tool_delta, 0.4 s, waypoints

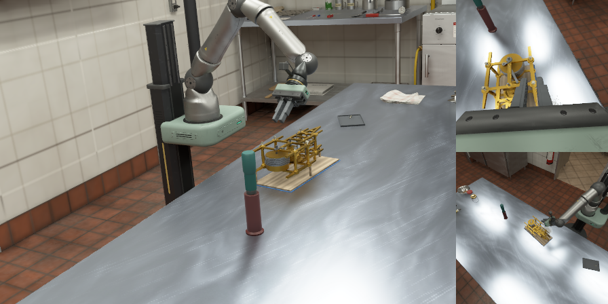R 118 508 1795, -50 64 -58, -75 2 66, 15. Base. Camera 1443, -3 32 95, 100 9 0

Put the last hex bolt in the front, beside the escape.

R496501495500499503497 B500500500
